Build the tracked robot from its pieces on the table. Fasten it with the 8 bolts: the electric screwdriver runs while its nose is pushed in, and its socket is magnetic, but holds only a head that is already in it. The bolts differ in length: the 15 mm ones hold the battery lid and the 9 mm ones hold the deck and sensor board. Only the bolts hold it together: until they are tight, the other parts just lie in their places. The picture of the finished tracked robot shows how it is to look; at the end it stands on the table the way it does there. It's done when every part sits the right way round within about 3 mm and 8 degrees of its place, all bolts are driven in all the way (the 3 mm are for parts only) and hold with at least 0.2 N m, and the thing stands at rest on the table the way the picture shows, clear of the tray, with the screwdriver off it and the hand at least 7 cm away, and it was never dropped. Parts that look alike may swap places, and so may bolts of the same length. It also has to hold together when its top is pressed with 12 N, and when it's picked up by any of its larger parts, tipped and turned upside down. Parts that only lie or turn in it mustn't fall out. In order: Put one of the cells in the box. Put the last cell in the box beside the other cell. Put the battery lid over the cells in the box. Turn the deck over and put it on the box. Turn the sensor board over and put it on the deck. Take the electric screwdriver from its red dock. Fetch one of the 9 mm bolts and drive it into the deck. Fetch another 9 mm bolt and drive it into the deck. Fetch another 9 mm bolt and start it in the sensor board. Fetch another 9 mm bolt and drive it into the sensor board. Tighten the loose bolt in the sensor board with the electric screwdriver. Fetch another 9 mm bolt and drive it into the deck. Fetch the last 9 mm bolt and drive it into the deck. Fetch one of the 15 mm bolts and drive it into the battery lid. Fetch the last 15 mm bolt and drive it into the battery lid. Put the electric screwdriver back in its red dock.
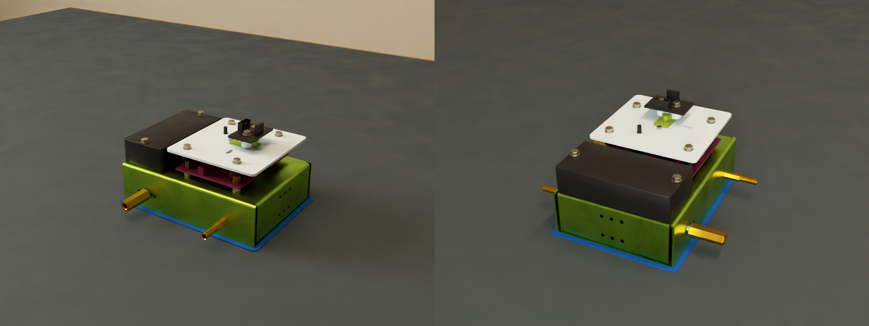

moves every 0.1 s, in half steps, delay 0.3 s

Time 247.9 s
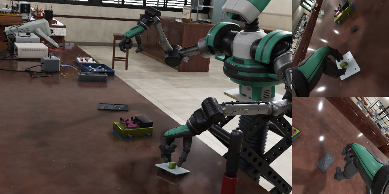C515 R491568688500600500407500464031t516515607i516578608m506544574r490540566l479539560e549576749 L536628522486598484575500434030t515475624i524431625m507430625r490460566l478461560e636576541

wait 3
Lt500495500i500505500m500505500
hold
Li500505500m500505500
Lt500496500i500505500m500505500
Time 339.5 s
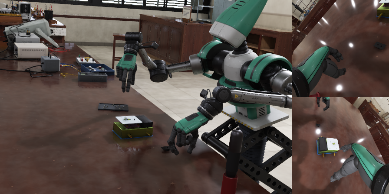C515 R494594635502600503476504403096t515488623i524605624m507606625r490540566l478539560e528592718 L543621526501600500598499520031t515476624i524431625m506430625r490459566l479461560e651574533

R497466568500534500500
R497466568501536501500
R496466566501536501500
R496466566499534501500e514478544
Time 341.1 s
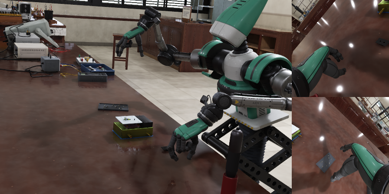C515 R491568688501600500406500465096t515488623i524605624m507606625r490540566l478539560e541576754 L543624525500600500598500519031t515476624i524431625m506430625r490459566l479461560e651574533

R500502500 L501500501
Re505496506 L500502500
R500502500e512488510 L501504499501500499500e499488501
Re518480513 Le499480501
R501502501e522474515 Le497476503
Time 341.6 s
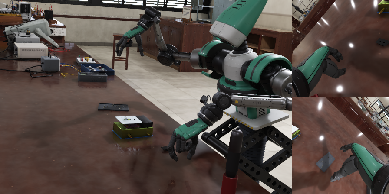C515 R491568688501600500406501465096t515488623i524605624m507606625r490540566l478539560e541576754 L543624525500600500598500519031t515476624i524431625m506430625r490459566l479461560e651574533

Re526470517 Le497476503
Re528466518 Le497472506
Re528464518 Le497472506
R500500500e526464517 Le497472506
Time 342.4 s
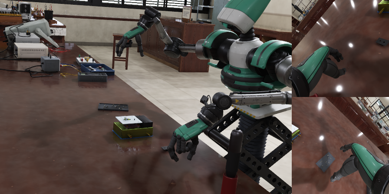C515 R491568688501600500406501465096t515488623i524605624m507606625r490540566l478539560e550563761 L543624524501600500598499519031t515476624i524431625m506430625r490459566l479461560e650563535

R500498500
hold
hold
hold
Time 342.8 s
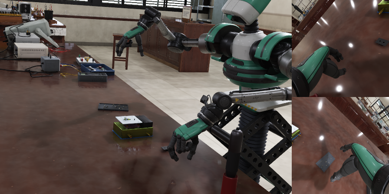C515 R491568688501600500406501465096t515488623i524605624m507606625r490540566l478539560e553558762 L544624525501600500598499519031t515476624i524431625m506430625r490459566l479461560e649560536

L500496500
hold
hold
hold
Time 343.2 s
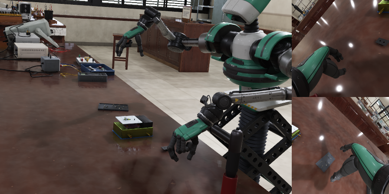C515 R491568688501600500406501465096t515488623i524605624m507606625r490540566l478539560e553558762 L543624524501600500598499519031t515476624i524431625m506430625r490459566l479461560e650560536

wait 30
Lt500502500i500496501m500503499
Lt499512502i498485503m499514490
Lt500525501i495473501m499522474
Lt500530499i494473498m500522457
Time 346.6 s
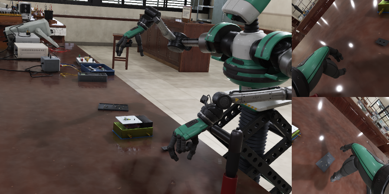C515 R491568688501600500406501465096t515488623i524605624m507606625r490540566l478539560e553558762 L543624525501600500598499519031t515476624i524431625m506430625r490459566l479461560e650560536

Lt500525497i494479496m501512463
Lt500514497i496489497m501501480
Lm500500492
hold
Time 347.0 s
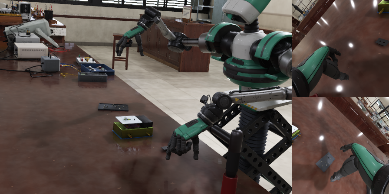C515 R491568688501600500406501465096t515488623i524605624m507606625r490540566l478539560e553558762 L543624525501600500598499519059t515503625i518402626m505456589r490459566l479461560e650560536

hold
Lm500500499
hold
hold
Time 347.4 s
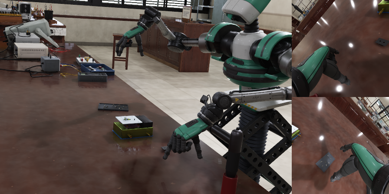C515 R491568688501600500406501465096t515488623i524605624m507606625r490540566l478539560e553558762 L543624525501600500598499519072t515512623i515394624m506457575r490459566l479461560e650560536

Lt500494501i500501500
L498502510499498501500t500488502i499507502
L495504524499494501500t500485501i499511502
L488508546500490500500t500487496i500515499
L482510566500486500500t500490492i500512496
L480516578500484500500t500489484i500509490
L480518584500482500500t501491486i501510484
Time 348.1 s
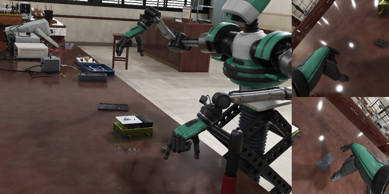C515 R491568688501600500406501465096t515488623i524605624m507606625r490540566l478539560e553558762 L543625527500600500598500521058t515501625i515401625m506456575r490459566l479461560e650560536

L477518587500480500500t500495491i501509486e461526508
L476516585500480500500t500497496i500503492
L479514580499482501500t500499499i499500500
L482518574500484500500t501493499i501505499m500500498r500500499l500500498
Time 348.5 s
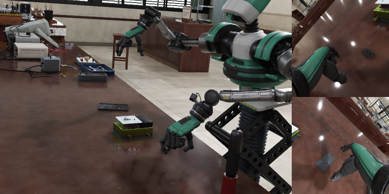C515 R491568688501600500406501465096t515488623i524605624m507606625r490540566l478539560e553558762 L539628542500600500595500532034t516486611i515418615m506456575r490459566l479461560e645564536

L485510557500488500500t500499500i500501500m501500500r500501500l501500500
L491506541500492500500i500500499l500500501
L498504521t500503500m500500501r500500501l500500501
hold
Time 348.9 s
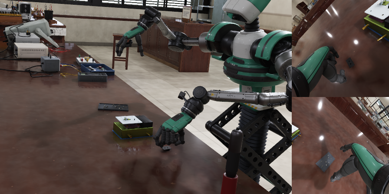C515 R491568688501600500406501465096t515488623i524605624m507606625r490540566l478539560e553558762 L534631559500600500589500545028t516483607i516423609m506456574r490459566l479461559e636571539

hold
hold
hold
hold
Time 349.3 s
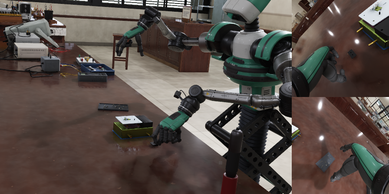C515 R491568688501600500406501465096t515488623i524605624m507606625r490540566l478539560e553558762 L533632565500600499588500548028t516483607i516423608m506456574r490460566l479461560e633574541

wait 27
L497500503500498500500
L487500515500496500500
L473498527500494500500
L459498541500490500500
L449498548499486499500
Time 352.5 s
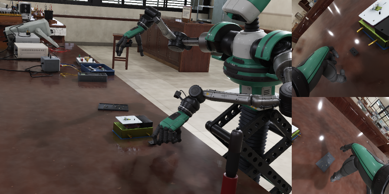C515 R491568688501600500406501465096t515488623i524605624m507606625r490540566l478539560e553558762 L533633565500600500588500548029t516483607i516423608m506456574r490460566l479461560e632574541

L457498542499488499500e439516529
L472498531500492500500
L487498515
L496498504
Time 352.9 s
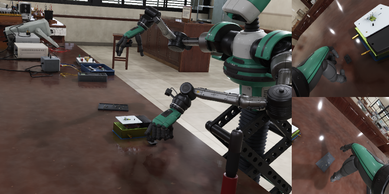C515 R491568688501600500406501465096t515488623i524605624m507606625r490540566l478539560e553558762 L524632574501600499583500555029t516483607i516423608m506456574r490460566l479461560e619580547

hold
hold
hold
hold
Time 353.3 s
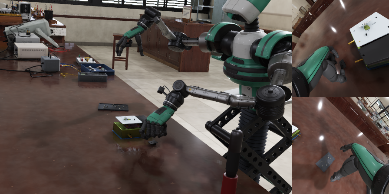C515 R491568688501600500406501465096t515488623i524605624m507606625r490540566l478539560e553558762 L521632576501600499582500557029t516483607i516423608m506456574r490460566l479461560e616580549

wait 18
L501500501
L500506500500502500500
L500510500500504500500
L501510499
L501508499500502500500
L500510500
L500510500500502500500
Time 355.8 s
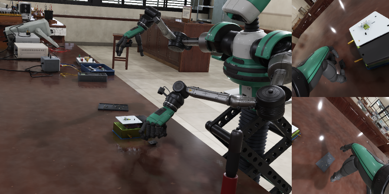C515 R491568688501600500406501465096t515488623i524605624m507606625r490540566l478539560e553558762 L521633576501600499583500556029t516483607i516423608m506456574r490460566l479461560e617580549

L500510500
L500510500
L500510500
L500510500
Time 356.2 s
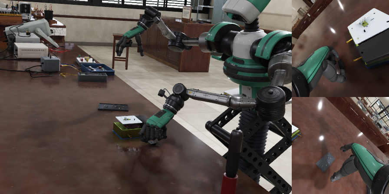C515 R491568688501600500406501465096t515488623i524605624m507606625r490540566l478539560e553558762 L521636576501600500584500555029t516483607i516423608m506456574r490460566l479461560e617581549

L500510500
L501510501
L500498500
L500498500
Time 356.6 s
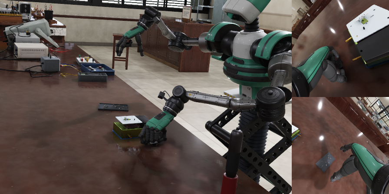C515 R491568688501600500406501465096t515488623i524605624m507606625r490540566l478539560e553558762 L521638576501600499584500555029t516483607i516423608m506456574r490460566l479461560e617582549

hold
hold
hold
hold
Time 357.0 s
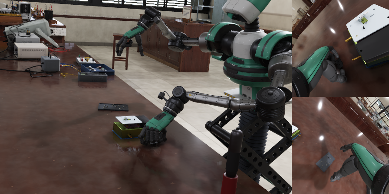C515 R491568688501600500406501465096t515488623i524605624m507606625r490540566l478539560e553558762 L521638576501600500584500555029t516483607i516423607m506456574r490460566l479461560e617582549

Lt500499500i500501500
L501500501
Lt500497500i500502500m500500498r500500498l500500498
Lt500498499i500502499m500500497r500500497
Lt500498499m500500497r500500497l500500497
Li500502500m500500497r500500498l500499498
Lt500499500r500499498
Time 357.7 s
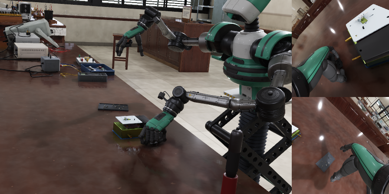C515 R491568688501600500406501465096t515488623i524605624m507606625r490540566l478539560e553558762 L521638576501600499584500555026t516481607i516425607m506456573r490460565l479461558e617582549

hold
Lt500499500i500501500m500500499l500500499
hold
Li500501500
Lt500498500i500502500
hold
Lt501498500
Li500501500
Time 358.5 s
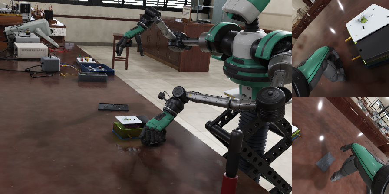C515 R491568688501600500406501465096t515488623i524605624m507606625r490540566l478539560e553558762 L521638576501600499584500555022t516479606i517427607m506456569r490459562l478460556e617582549

Li500501500
Lt500499500
Li500501500
Lt500498500i500502500
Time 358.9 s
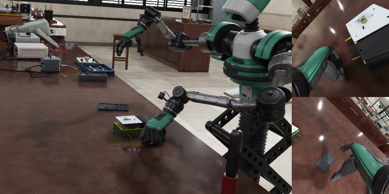C515 R491568688501600500406501465096t515488623i524605624m507606625r490540566l478539560e553558762 L521638576501600499584500555020t517477606i517429607m506456569r490459562l478460556e617582549

hold
hold
hold
hold
hold
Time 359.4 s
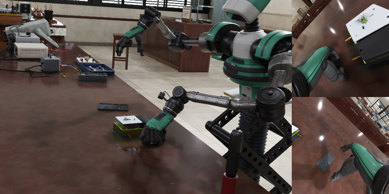C515 R491568688501600500406501465096t515488623i524605624m507606625r490540566l478539560e553558762 L521638576501600499584500555018t517476606i517430608m506456569r490459562l478460556e617582549

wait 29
Ri499500500m499498500
Ri497500500m498480499
Ri494500500m498456485
Ri493500500m500446462
Rm501460457
Ri497500500m502483469
hold
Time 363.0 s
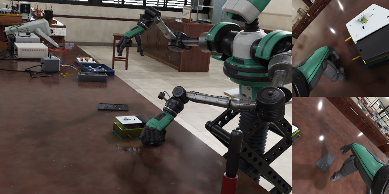C515 R491568688501600500406501465085t515488623i519605624m505572617r490540566l478539560e553558762 L521638576501600499584500555018t517476606i517430608m506456569r490459562l478460556e617582549

Rm500499494
Rm500500496
hold
Rt500504501i500491502 L500494500
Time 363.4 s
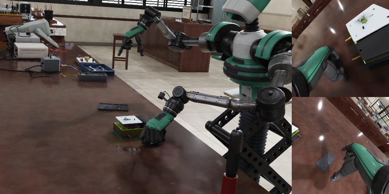C515 R491568688501600500406501465071t515488623i515605624m506544579r490540566l478539560e553558762 L521638576501600499584500555018t517476606i517430608m506456569r490459562l478460556e617582549

Rt500510501i500485501 L500482500
Rt500511501i500485501 L500472500
Rt500512500i500489500 L503468500
Rt500511500i500489500 L503464500503500500500
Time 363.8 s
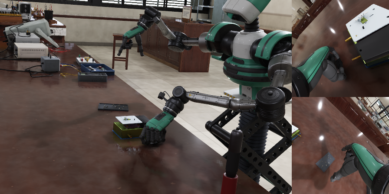C515 R491568688501600500406501465067t515491624i515600625m506544575r490540566l478539560e553558762 L521637576501600500584500555018t517476606i517430608m506456569r490459562l478460556e617582549

Rt500512500i500488500 L507458502506500500500t501498500
Rt500512500i500488500 L511446503510500499500
Rt500511500i500490500 L517426509516500496500
Rt500510500i500495500 L522410512520500498500i500502499e511466479
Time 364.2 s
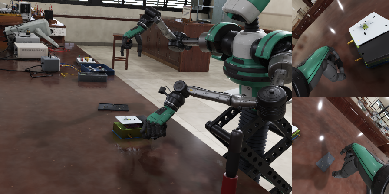C515 R491568688501600500406501465046t516504624i515585626m506544575r490540566l478539560e553558762 L521631577500600500584500555018t517476606i517430608m506456569r490459562l478460556e617580548

Rt500499500 L526402517523500498500
R503500494499500501500t500507499i501489498m500500498r500500499l501501499 L529402517524500497500
R508504479493496501500t501518496i502479494m500500497r500500497l501500497 L528402518524500497500
R513508458487494504500t502528493i504472491m500500497l501500497 L526404517526500495500
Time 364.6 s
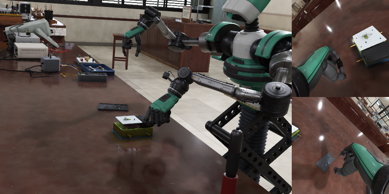C515 R491568688501600500406501465024t515519625i515572625m506544575r490540566l478539560e553558762 L525614579501599512584492554018t518476607i517430607m506456569r490459562l478460556e620573544

R518508437480492508500t500499501i499509502m500500501r500500501l500500501 L522408515530500494500
R524510423474490508500l500500502 L519412515534500496500
R529514416471488507500 L517422512537500496500t499498499e507480493
R530516412470486509500t499494501l500500501 L512434510538500497500
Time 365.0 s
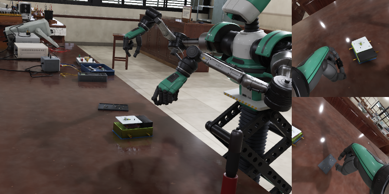C515 R493569682499600493407496462000t517537620i518549619m506544572r491540563l479539557e553560761 L531594584503595530583481552018t518476607i517430607m506456569r490459562l478460556e622568541

R528518409470486509500 L508442512538500497500
R526518408470488509500 L505450512538500494500i500502500
R523516407470488509500 L501456510538500494500
R500500500500500500500 L500500500500500500500i500501500
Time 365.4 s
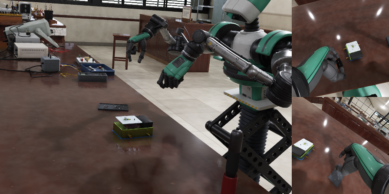C515 R498572665495597476411484457019t516524625i515570625m506544574r491540566l479539559e553564760 L534579587505586551583468546017t517475606i517430607m506456569r490459562l478460556e623566540

Lt500499500
Li500501500
Lt501499500i500501500
Li500501500
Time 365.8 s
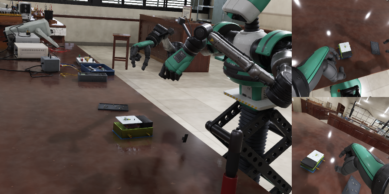C515 R501575651493592462415475454020t515523625i515571625m506544574r490540566l479539560e551570756 L535572589507575566582458540015t517474606i517432607m506456569r490459562l478460556e623566540

Lt500499500i500501500
Lt500499500i500501500
Lt500499500i500501500
Lt500499500i500501500
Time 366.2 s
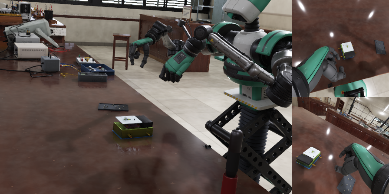C515 R500574655493593465414477455020t515523625i515571625m506544574r490540566l479539560e552568757 L535573589506578562582460541013t517472606i517433607m506456569r490459562l478460556e623566540

Lt500499500i500501500
Lt500500501i500500501m500500505r500502503l501501503
hold
Lr500501503
Ll500500502
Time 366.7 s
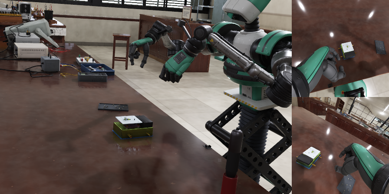C515 R500574655493593465414477455020t515523625i515571625m506544574r490540566l479539560e552568757 L535573589506578562582460541011t517471606i518435607m506456570r490459562l479460556e623566540

Lr500499501
hold
hold
hold
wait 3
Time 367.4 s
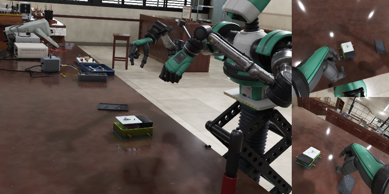C515 R500574655493593465414477455020t515523625i515571625m506544574r490540566l479539560e552568757 L535573589506578562582460541011t517471607i518434608m506456574r490460566l479461560e623566540

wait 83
Lt500501501i499499502
Lt501508509i498490511
Lt501518516i496474516
Lt498533515i498466512
Lt497531508i500473504
Lt500519501
Lt499509498
Lt499504499
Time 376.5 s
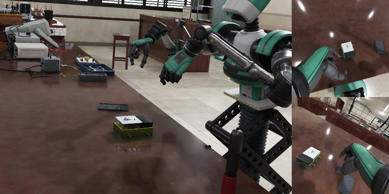C515 R500574655493593465414477455020t515523625i515571625m506544574r490540566l479539560e552568757 L535573589506578562582460541043t518490623i514408624m506456574r490460566l479461560e623566540

hold
hold
Li500499500
hold
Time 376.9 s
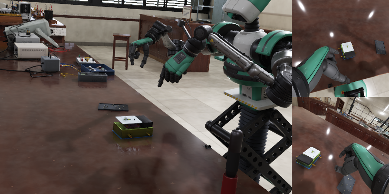C515 R500574655493593465414477455020t515523625i515571625m506544574r490540566l479539560e552568757 L535573589506578562582460541071t515512623i515395624m506456574r490460566l479461560e623566540

hold
Lt500499500i500501500
L500506497499506501500t500494501i500506501
L500514494497516506500t500488501i500511501
L497522491495526510500t500485501i500510500
L499528490494530511500t500487500
L498530489494532514500t500487500i500507499
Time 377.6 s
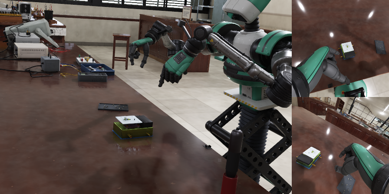C515 R500574655493593465414477455020t515523625i515571625m506544574r490540566l479539560e552568757 L535574588507578562583461540067t515510623i515400625m506456574r490460566l479461560e623566540

L498530489494534514500t500486500i500510500
L498528489492534512500t500487500i500511500
L496528490492532512500t500489500i500512500
L496530490492532512500t500501500i500504500
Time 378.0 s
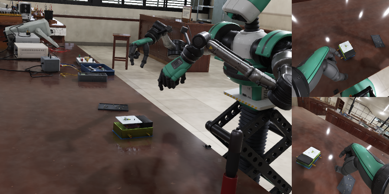C515 R500574655493593465414477455020t515523625i515571625m506544574r490540566l479539560e552568757 L535580586513581557592469523045t515493624i515411626m506456574r490460566l479461560e626568540

L499530490495532513500t501494499i501509499m500500499r500500499l500500499
L500530489495532513500t501483496i502518496m500500497r500500497l500500497
L501530486492532512500t502472492i503527492l501500497
L500530489492534512500t502475493i503523493m500500497r500500497
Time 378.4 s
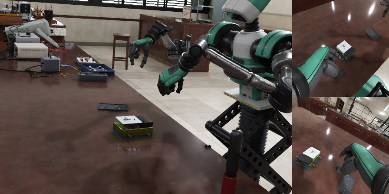C515 R500574655493593465414477455020t515523625i515571625m506544574r490540566l479539560e552568757 L534586583519586548598478501025t515481624i515424626m506456574r490460566l479461560e626571541

L502530490492534512500t499512504i498488504m500500502r500500502l500500502
L500530492492532512500l500500502
L499528490492532512500t499517504
L500528489494534511500m500500502r500500502l500500501
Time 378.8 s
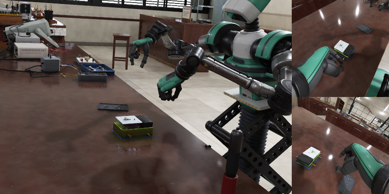C515 R500574655493593465414477455020t515523625i515571625m506544574r490540566l479539560e552568757 L534593581521589539597487478000t517459619i518448620m506456571r491460563l479461557e626573542

L500530489495534513500m500500501
L499530490494532514500
L500530489492532512500
L500528489492532512500
